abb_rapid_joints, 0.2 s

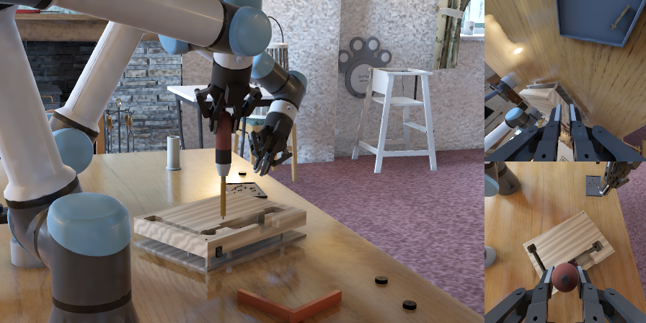R joints 17 -16 121 116 64 -66, 372 -73 280, 4 47 -88, 100 -7 1, 33. L joints -8 30 91 81 64 72, 577 252 104, -51 -51 -69, 85 -16 -51, 11. Camera -56 -1439 525, 32 92 -22, 95 -32 2
T_ROB_R: MoveAbsJ [17.3,-16.1,120.7,115.7,64.2,-66.4], vmax, fine, tool0;
T_ROB_R: g_MoveTo 32.7;
T_ROB_L: MoveAbsJ [-8.2,29.7,90.7,81.1,64.4,72.0], vmax, fine, tool0;
T_ROB_L: g_MoveTo 11.0;

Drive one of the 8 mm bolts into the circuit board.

T_ROB_R: MoveAbsJ [17.2,-16.0,121.2,116.3,64.2,-66.6], vmax, fine, tool0;
T_ROB_R: g_MoveTo 22.9;
T_ROB_L: MoveAbsJ [-8.7,27.1,93.8,86.5,67.1,81.2], vmax, fine, tool0;
